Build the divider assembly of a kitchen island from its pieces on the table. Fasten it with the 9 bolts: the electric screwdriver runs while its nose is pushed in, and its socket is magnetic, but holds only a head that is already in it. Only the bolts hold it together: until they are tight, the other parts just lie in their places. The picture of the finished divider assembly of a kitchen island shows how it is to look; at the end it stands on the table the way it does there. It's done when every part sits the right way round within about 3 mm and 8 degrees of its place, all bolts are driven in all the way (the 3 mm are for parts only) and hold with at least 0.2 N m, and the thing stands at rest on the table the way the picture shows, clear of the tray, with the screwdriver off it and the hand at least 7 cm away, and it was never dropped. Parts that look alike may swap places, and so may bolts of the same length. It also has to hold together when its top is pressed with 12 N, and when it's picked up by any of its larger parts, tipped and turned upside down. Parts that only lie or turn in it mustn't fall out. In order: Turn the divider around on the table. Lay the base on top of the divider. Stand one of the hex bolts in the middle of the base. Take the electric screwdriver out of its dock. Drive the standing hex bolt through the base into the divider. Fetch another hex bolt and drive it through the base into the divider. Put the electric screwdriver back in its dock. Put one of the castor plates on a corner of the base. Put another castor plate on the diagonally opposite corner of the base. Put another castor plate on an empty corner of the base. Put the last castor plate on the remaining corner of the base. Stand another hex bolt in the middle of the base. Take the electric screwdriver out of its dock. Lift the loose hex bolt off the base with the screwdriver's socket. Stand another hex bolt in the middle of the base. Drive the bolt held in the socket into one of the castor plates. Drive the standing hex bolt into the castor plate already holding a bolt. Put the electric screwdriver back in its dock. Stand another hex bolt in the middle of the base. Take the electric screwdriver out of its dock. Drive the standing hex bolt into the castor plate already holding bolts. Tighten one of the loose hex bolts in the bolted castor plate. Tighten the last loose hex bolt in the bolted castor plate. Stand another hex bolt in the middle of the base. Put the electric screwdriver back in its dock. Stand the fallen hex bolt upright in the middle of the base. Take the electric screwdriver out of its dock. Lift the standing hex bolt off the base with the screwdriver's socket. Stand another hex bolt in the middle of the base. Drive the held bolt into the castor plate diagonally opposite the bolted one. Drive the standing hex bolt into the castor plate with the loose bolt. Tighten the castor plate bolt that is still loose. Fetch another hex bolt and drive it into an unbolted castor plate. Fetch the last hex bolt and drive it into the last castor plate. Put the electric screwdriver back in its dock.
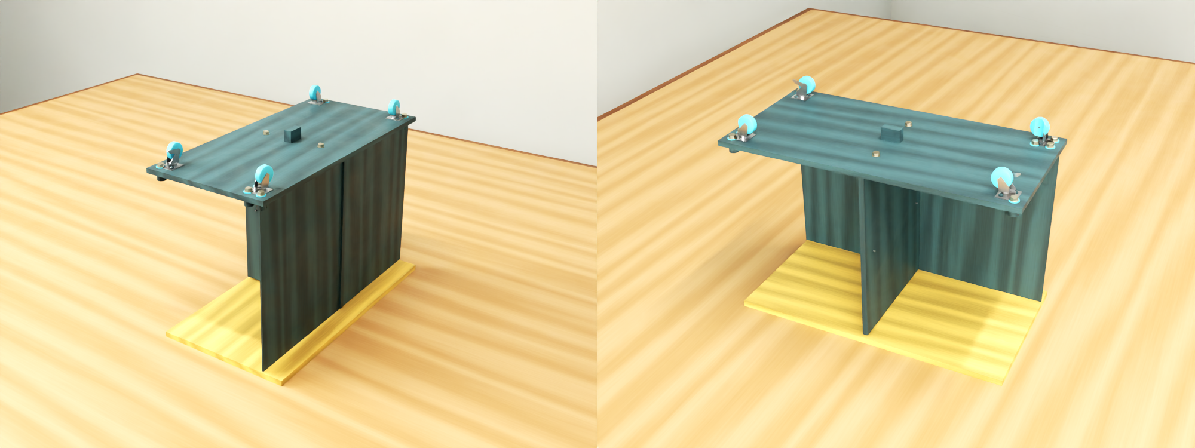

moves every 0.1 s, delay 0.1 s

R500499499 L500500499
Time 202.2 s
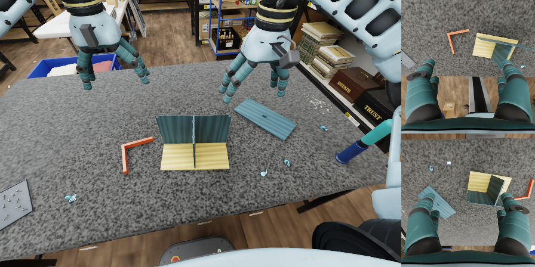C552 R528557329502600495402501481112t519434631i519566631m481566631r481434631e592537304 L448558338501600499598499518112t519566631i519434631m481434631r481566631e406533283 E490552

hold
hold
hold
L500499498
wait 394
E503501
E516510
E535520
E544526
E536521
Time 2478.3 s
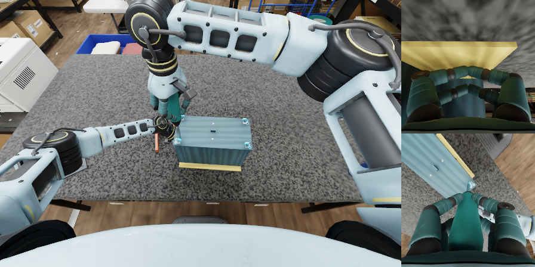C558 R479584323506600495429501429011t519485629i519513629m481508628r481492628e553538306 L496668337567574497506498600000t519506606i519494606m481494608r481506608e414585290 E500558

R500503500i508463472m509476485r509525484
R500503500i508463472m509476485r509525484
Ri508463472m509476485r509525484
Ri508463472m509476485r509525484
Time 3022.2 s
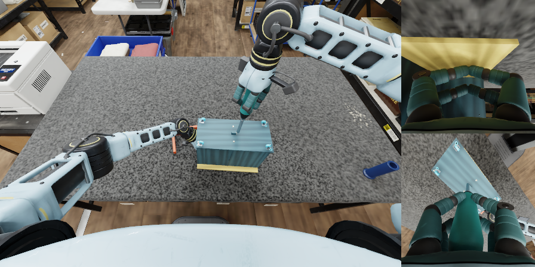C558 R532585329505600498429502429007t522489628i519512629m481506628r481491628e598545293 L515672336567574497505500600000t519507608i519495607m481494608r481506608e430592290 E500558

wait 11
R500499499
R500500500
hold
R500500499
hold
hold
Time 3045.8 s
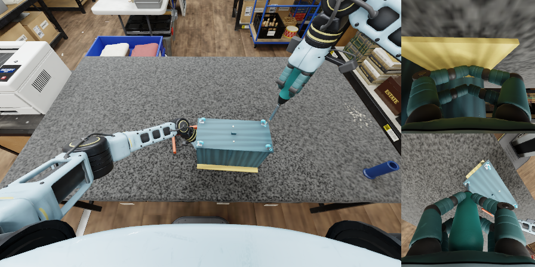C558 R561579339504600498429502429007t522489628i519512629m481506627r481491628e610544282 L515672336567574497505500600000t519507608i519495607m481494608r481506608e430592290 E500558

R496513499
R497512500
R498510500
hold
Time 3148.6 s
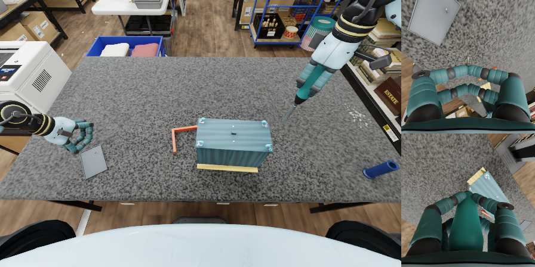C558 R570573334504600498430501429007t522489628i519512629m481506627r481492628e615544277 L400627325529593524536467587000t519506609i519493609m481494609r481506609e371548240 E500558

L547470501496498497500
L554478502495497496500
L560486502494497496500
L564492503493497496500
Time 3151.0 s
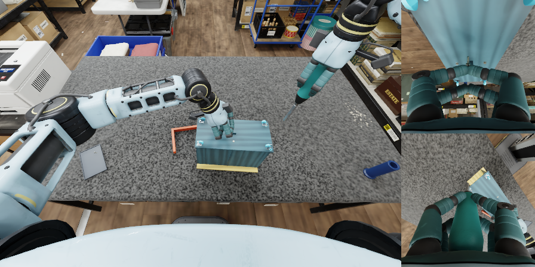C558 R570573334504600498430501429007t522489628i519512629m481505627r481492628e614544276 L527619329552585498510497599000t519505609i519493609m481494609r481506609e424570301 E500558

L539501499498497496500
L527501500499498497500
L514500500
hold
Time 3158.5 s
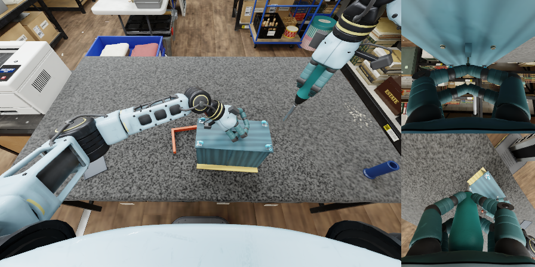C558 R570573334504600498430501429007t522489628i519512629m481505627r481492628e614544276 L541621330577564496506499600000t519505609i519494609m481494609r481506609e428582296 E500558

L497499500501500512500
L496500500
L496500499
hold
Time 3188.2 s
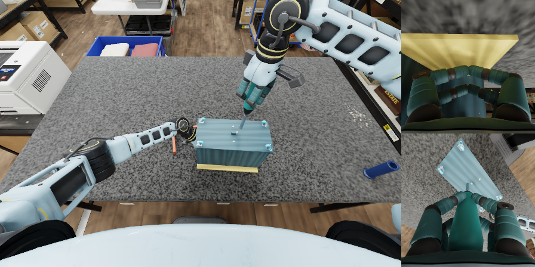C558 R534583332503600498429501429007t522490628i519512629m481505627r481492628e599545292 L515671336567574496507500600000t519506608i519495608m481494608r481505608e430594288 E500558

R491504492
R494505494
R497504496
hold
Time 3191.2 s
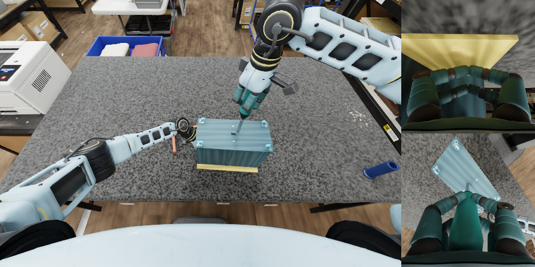C558 R532586330503600498429501429007t522490628i519512629m481505627r481492628e599546293 L515671336567574496507500600000t519506608i519495608m481494608r481505608e430594288 E500558

hold
hold
hold
hold
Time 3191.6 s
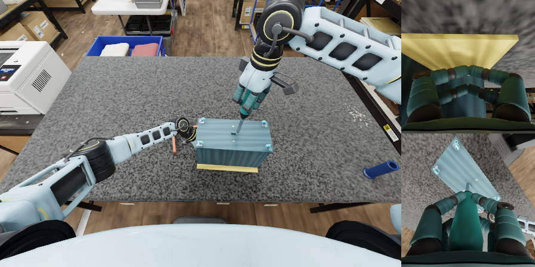C558 R532586330503600498429501429007t522490628i519512629m481505627r481492628e599546293 L515671336567574496507500600000t519506608i519495608m481494608r481505608e430594288 E500558

hold
hold
hold
R499498499
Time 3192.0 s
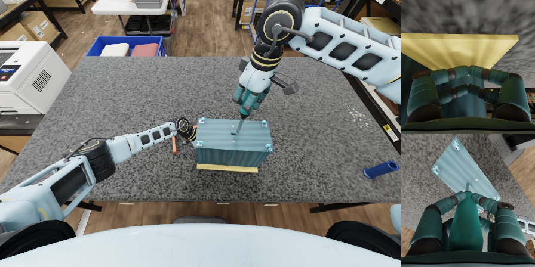C558 R532586330503600498429501429007t522490628i519512629m481505627r481492628e599546293 L515671336567574496507500600000t519506608i519495608m481494608r481505608e430594288 E500558

R499497499
hold
hold
R498497498
R498498498
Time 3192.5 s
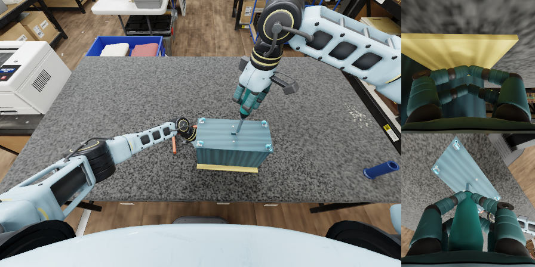C558 R532586330503600498429501429007t522490628i519512629m481505627r481492628e599546293 L515671336567574496507500600000t519506608i519495608m481494608r481505608e430594288 E500558

R498498498
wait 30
R499498499
hold
hold
hold
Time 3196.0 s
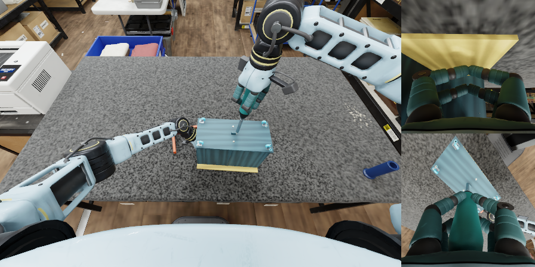C558 R531585330503600498429501429007t522490628i519512629m481505627r481492628e598546293 L515671336567574496507500600000t519506608i519495608m481494608r481505608e430594288 E500558

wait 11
R499499498
hold
hold
R500500499
hold
hold
hold
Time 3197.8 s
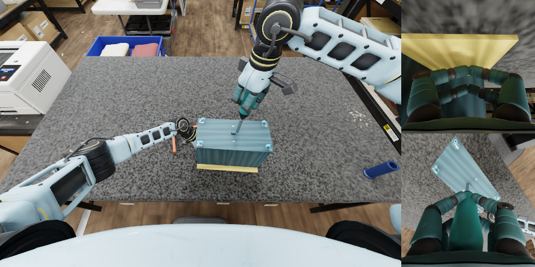C558 R531586330503600498429501429007t522490628i519512629m481505627r481492628e598546293 L515671336567574496507500600000t519506608i519495608m481494608r481505608e430594288 E500558

hold
hold
hold
hold
hold
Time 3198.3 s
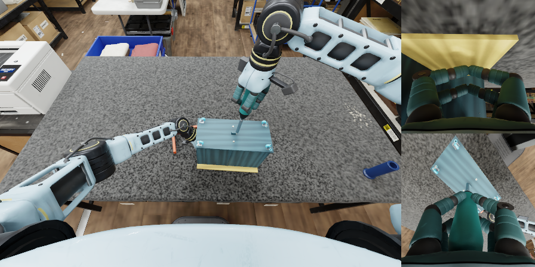C558 R531586330503600498429501429007t522490628i519512629m481505627r481492628e598546293 L515671336567574496507500600000t519506608i519495608m481494608r481505608e430594288 E500558

hold
hold
hold
hold
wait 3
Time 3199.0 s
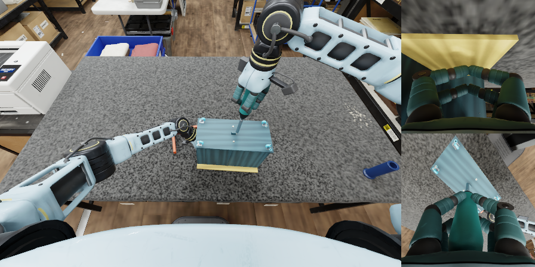C558 R531586330503600498429501429007t522490628i519512629m481505627r481492628e598546293 L515671336567574496507500600000t519506608i519495608m481494608r481505608e430594288 E500558

hold
R499499498
hold
R498499498
hold
R498500499
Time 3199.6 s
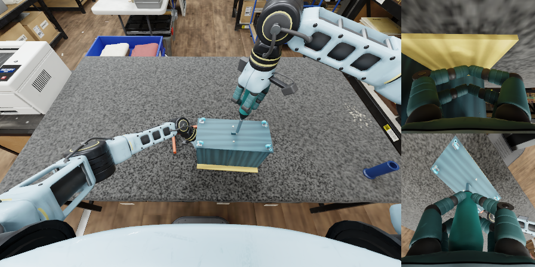C558 R531586330503600498429501429007t522490628i519512629m481505627r481492628e598546293 L515671336567574496507500600000t519506608i519495608m481494608r481505608e430594288 E500558

R498500499
R498501499
R498502499
R498504499
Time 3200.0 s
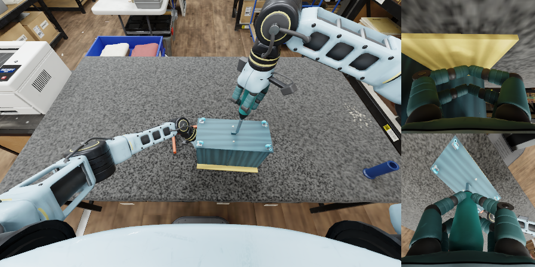C558 R531586330504600498429501429006t522490628i519512629m481505627r481492628e598546294 L515671336567574496507500600000t519506608i519495608m481494608r481505608e430594288 E500558

R499505498
R499505498
R499505498
hold
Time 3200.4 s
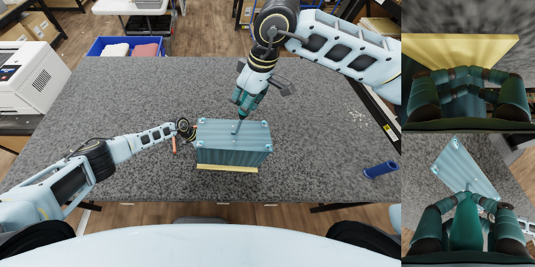C558 R531587330504600498429502429006t522490628i519512629m481505627r481492628e598547294 L515671337567574496507500600000t519506608i519495608m481494608r481505608e430594288 E500558

R499503499500501500500
hold
hold
hold
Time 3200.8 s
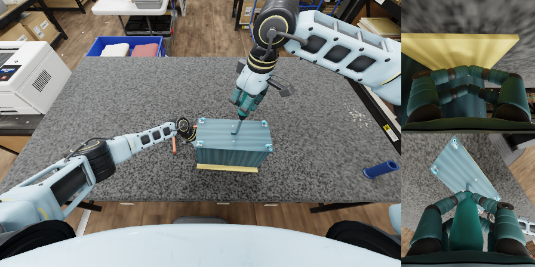C558 R531587330504600498429502430006t522490628i519512629m481505627r481492628e598547294 L515671337567574496507500600000t519506608i519495608m481494608r481505608e430594288 E500558

hold
hold
hold
hold
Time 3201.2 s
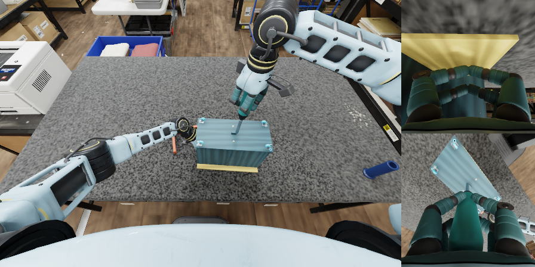C558 R531587330504600498429502430006t522490628i519512629m481505627r481492628e598547294 L515671337567574496507500600000t519506608i519495608m481494608r481505608e430594288 E500558

hold
hold
hold
R499502499
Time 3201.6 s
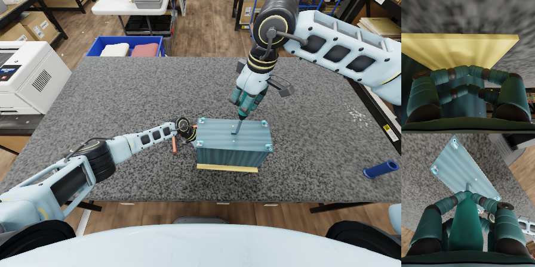C558 R531587330504600498429502430006t522490628i519512629m481505627r481492628e598547294 L515671337567574496507500600000t519506608i519495608m481494608r481505608e430594288 E500558

R500500499
R500498499
R501497499
R501497499
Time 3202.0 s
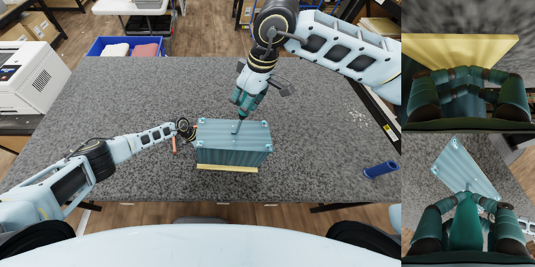C558 R531587330504600498429502430006t522490628i519512629m481505627r481492628e598547294 L515671337567574496507500600000t519506608i519495608m481494608r481505608e430594288 E500558

hold
hold
hold
hold
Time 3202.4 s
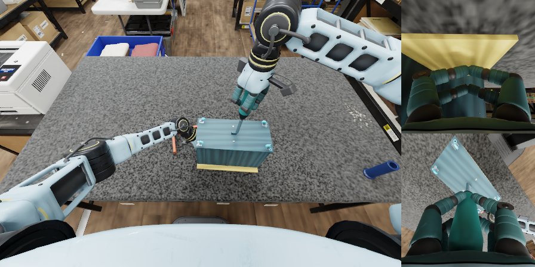C558 R531586330504600498429501430007t522490628i519512629m481505627r481492628e598546293 L515671336567574496507500600000t519506608i519495608m481494608r481505608e430594288 E500558

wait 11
R499496499
R499491499
R497485500
R489483503
R479483506
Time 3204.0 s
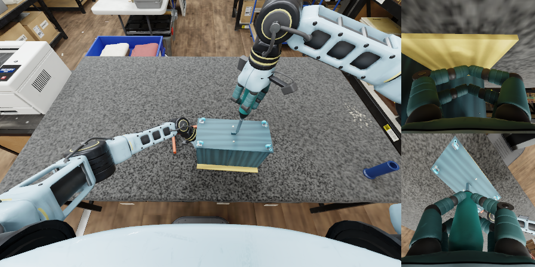C558 R531585330504600498429501430007t522490628i519512629m481505627r481492628e598546294 L515671336567574496507500600000t519506608i519495608m481494608r481505608e430594288 E500558

R468486511
R464489513500499500500
R467492512
R475494509
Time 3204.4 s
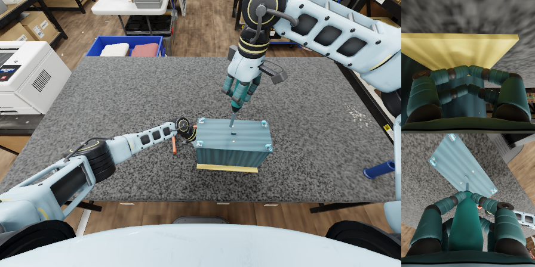C558 R523580333504600498429501430006t522490628i519512629m481505627r481492628e590543298 L515671336567574496507500600000t519506608i519495608m481494608r481505608e430594288 E500558

R485496505
hold
hold
R499498498501500500500
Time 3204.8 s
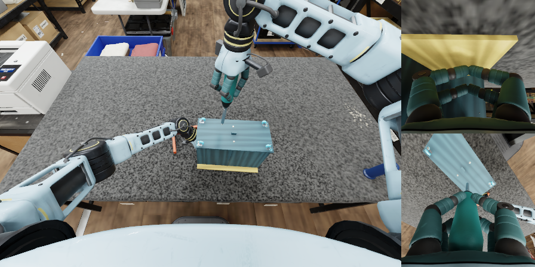C558 R517579336504600498429501429006t522490628i519512629m481505627r481492628e584542301 L516671336567574496507500600000t519506608i519495608m481494608r481505608e430594288 E500558

hold
hold
hold
hold
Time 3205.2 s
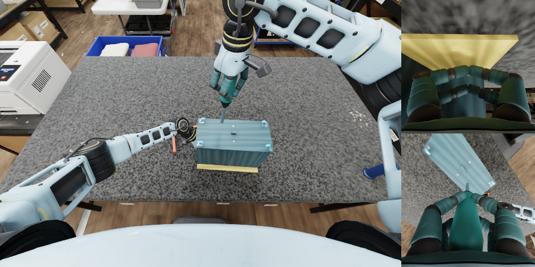C558 R516579336504600498429502429006t522490628i519512629m481505627r481492628e584542301 L515671336567574496507500600000t519506608i519495608m481494608r481505608e430594288 E500558

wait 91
R499499499
R492498502
R483496506
R472494513
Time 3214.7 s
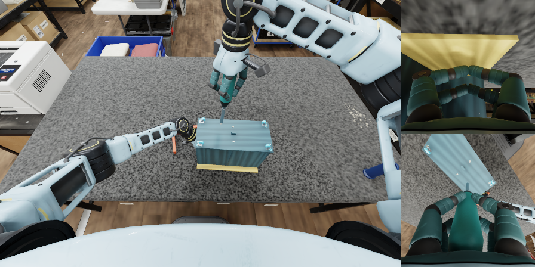C558 R515579336504600498429502429006t522490628i519512629m481505627r481492628e583542301 L515671336567574496507500600000t519506608i519495608m481494608r481505608e430594288 E500558

R464493518
R461496520
R461499519
R466501515
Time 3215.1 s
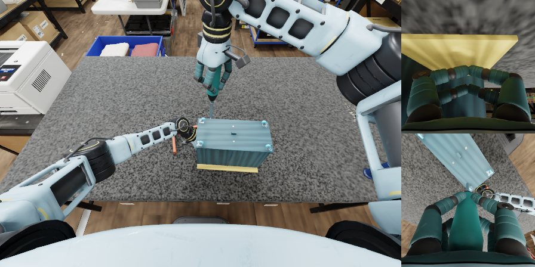C558 R505578342504600498429501429006t522490628i519512629m481505627r481492628e573541304 L516671336567574496507500600000t519506608i519495608m481494608r481505608e430594288 E500558

R474501511501500501500
R484500506
hold
hold
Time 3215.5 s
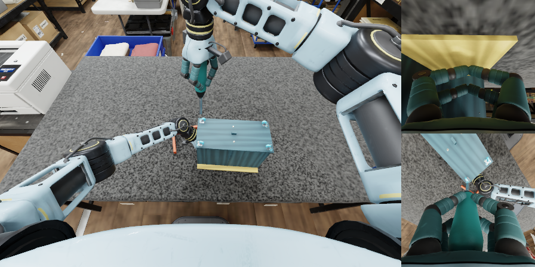C558 R497579346504600498429501429006t522490628i519512629m481505627r481492628e562540306 L516671336567574496507500600000t519506608i519495608m481494608r481505608e430594288 E500558

hold
R500498499
hold
hold
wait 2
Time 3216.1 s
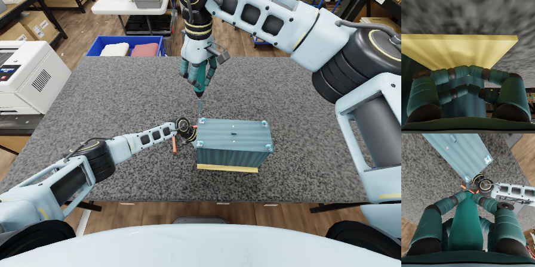C558 R496579346503600498429501429006t522490628i519512629m481505627r481492628e561540306 L516671336567574496507500600000t519506608i519495608m481494608r481505608e430594288 E500558

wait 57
R501500498
R502505498
R502509498
R502512498
R502512497
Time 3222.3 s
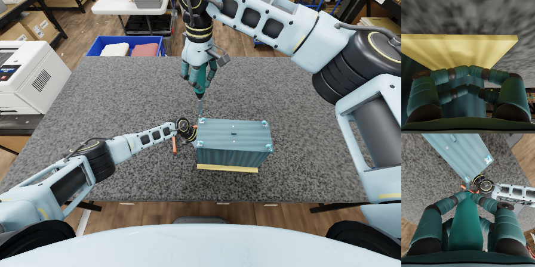C558 R497581346503600498429501429006t522490628i519512629m481505627r481492628e562541306 L516671336567574496507500600000t519506608i519495608m481494608r481505608e430594288 E500558

R502511497
R502508497
R502505497
hold
